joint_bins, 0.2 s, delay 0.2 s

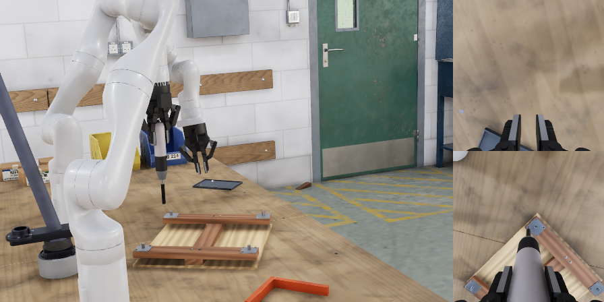R joints 48 40 -32 62 20 83 29, 305 174 269, 0 1 -100, 96 27 0, 32. L joints -26 33 -7 105 -8 41 138, 499 444 103, 9 -14 -99, -92 36 -14, 15. Camera -75 -1509 584, 31 93 -21, 94 -33 -5

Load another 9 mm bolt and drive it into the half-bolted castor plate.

128 129 128 131 128 125 128 0 127 136 132 115 144 123 139 28
